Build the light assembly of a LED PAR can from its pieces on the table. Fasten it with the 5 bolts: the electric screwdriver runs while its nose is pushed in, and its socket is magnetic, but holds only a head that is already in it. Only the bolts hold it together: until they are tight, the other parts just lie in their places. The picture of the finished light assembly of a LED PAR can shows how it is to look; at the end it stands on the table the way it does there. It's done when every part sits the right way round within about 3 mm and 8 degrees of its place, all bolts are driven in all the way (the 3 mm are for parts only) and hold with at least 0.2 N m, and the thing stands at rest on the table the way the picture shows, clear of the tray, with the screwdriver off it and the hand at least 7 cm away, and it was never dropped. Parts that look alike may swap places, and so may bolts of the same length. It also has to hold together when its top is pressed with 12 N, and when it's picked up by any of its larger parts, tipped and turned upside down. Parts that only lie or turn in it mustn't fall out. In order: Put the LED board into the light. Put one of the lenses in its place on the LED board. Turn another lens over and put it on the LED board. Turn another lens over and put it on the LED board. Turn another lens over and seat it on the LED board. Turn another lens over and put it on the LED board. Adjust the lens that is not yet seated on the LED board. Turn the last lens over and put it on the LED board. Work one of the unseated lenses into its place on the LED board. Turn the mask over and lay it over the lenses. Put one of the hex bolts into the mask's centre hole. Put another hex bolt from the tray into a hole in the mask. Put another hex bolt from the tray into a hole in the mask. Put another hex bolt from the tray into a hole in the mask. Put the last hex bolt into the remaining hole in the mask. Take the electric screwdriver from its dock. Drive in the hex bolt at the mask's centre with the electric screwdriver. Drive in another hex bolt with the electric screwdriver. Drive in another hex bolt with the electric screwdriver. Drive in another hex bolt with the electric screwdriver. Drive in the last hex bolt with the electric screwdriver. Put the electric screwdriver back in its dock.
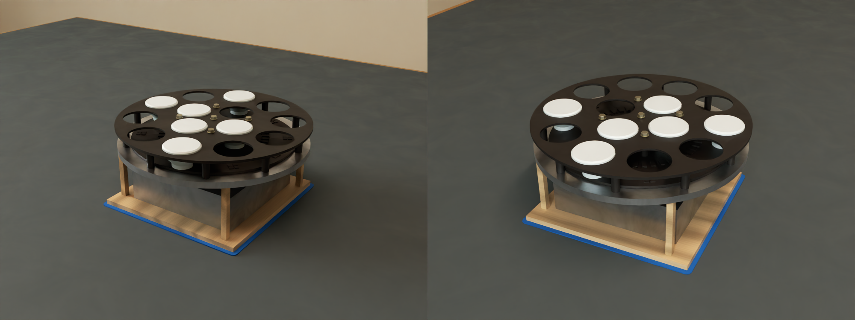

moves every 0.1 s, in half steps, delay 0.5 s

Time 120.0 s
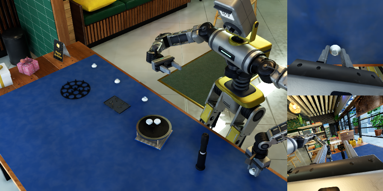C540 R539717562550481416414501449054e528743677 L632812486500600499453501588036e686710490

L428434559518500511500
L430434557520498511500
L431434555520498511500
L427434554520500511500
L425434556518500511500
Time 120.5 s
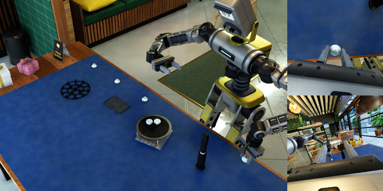C540 R539717562550481416414501449054e528743677 L620797495494599509452489587036e688708491

L427434556520498511500
L428436557525498514500
L429436555529500517500
L427436554536500521500
L427432556543500525500e467504490
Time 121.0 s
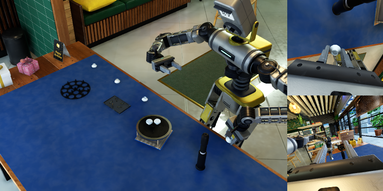C540 R539717562550481416414501449054e528743677 L601779510484595526454469583036e681712487

L428430559549498528500
L432428558550498531500
L434432558550498531500
L435432556551498529500
L436430552551500529500e458532496
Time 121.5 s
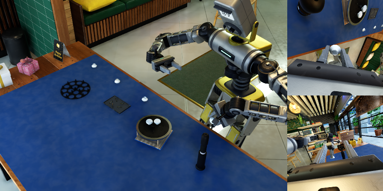C540 R539717562550481416414501449054e528743677 L582761525470581550460442571036e669717482

L437428546551500529500
L435430546551498529500
L435432546551498529500
L440436543547498528500
L447440539541500525500
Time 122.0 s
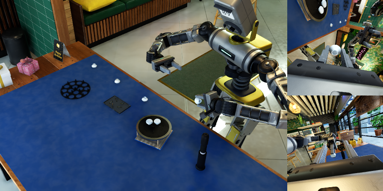C540 R539717562550481416414501449054e529743677 L564743541453541578480409535036e661721480

L462456528531500518500
L476472515520498511500
L488486505
L498496501504500501500
hold
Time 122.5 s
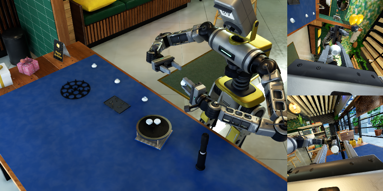C540 R539717562550481416414501449054e529743677 L547725553449491585505400492036e645736482

hold
hold
hold
hold
hold
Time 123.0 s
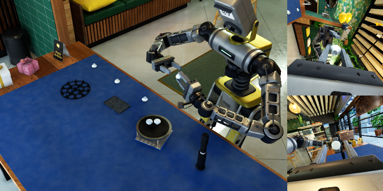C540 R539717562550481416414500449054e529743677 L542719556450476583512403479036e637745487

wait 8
R503502497
R506502491
R512504484
R514506477500500502492
R517508473
R519508472
R516508477
R510504484
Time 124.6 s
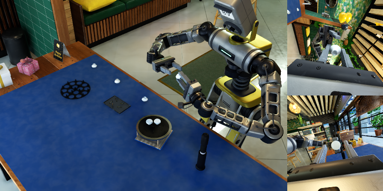C540 R539717561550481416414501449054e528743676 L543719556450476583512403479036e637745487

R504502491
hold
R500500498
R500500500500500498487
hold
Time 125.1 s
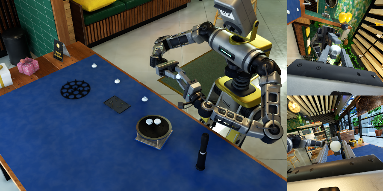C540 R544719555551482416414500449046e527745671 L543719556450476583512403479036e637745487

hold
R500500500
hold
hold
hold
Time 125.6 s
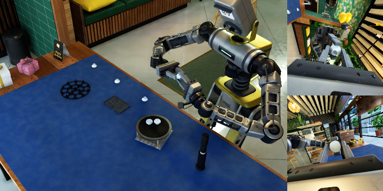C540 R544719554550481416414500449036e527745670 L543719556450476583512403479036e637745487

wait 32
L500500500500500500514
hold
hold
hold
R500500502
R497500505 L501500496
R493498511 L505502489
R492496517 L511506480
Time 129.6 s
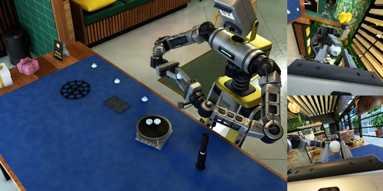C540 R544719554551481416414500449036e527746670 L543719556450476583512403479050e637745487

R489498520501500502500 L519510474496500499500
R485502519505500505500 L526516469492500498500
R483518512514500510500 L538524464485500492500
R484542500525500516500 L554536458478500488500
R484560490536500521500e473446500 L567546455469498484500
R481572483545500526500 L576554457462498478500e591418483
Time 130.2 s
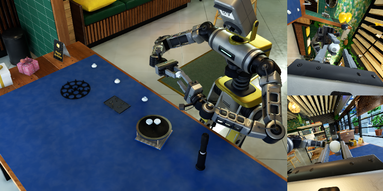C540 R543719557550482416414500449036e528745672 L544720553450476583512403479050e639745487

R476578480548500530500 L585556455456498477500
R476580480548500530500 L589554448456498477500
R476582482550500531500 L590556444456498477500
R473582483550500531500 L590558444456498477500
R471580485550500531500 L588558443457498475500
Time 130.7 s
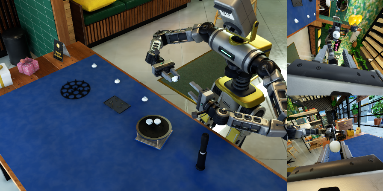C540 R538729557551507415414500448036e525737675 L558729542447499585502400499050e655736482

R470578487548498530500 L581560440457498475500
R472576487548498530500 L567560430456498477500
R474576487547500528500 L551556418456498477500
R476570488539500524500e498474425 L535552406456498477500
R480564489529500517500 L523550399456498477500
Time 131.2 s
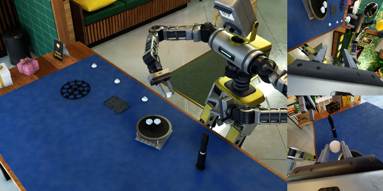C540 R532750552543556429415499448036e517723664 L582744528449543575480410538050e679713485

R482560487518500511500 L515548397456496477500
R485556486 L512548392456496477500
R487554486501500502500 L510548391456496479500
R488550489 L508544391456498479500
R490548489 L509542395458498479500
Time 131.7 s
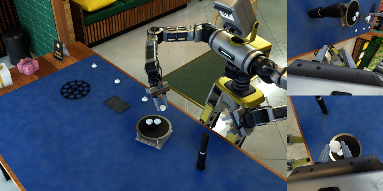C540 R524770549526588459415500447036e515715645 L596759507461578549462438568050e688704491

R492548492 L511540404462496480500
R495544495 L513534423469496484500
R497538497 L510522449478498490500
R499532498 L505512472487500495500
R500526500 L500506490
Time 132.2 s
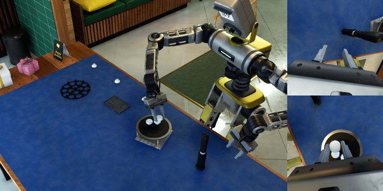C540 R521784546522591464415500447036e516719636 L600771478478597513451477584050e682710487

R498518500 L500502498
R500512500
R502506500
hold
hold
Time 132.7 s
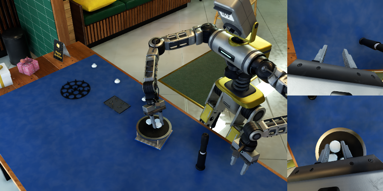C540 R520795545522591464415500447036e517726633 L602777463488599492448501586050e678715485

hold
hold
hold
hold
hold
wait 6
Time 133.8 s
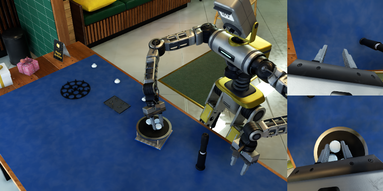C540 R520797545522591464415500447036e518727633 L602777463488599492448501586050e678715485

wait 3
R500502502
R497504503
R497504503
R498504501
R498504500
hold
R498502500
R500504500
R500504500
hold
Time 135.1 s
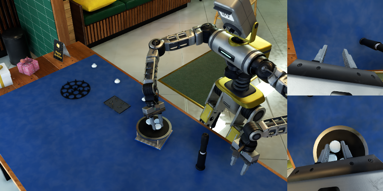C540 R519798545522591464415500447036e518728633 L602777463488599492448501586050e678715485

R500504500
hold
R500500500
hold
hold
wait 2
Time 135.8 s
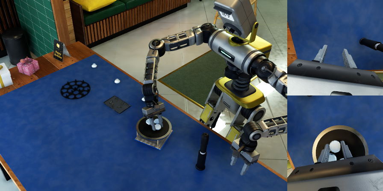C540 R519799545522591464415500447036e518728633 L602777463488599492448501586050e678715485

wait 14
R502502499
hold
R500502498
hold
R498500500
R498500501
hold
R500500502
hold
hold
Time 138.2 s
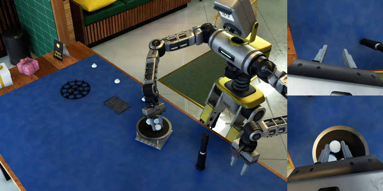C540 R519799545522591464415500447036e518728633 L602777463488599492448501586050e678715485

R500502500500500500508
hold
hold
hold
hold
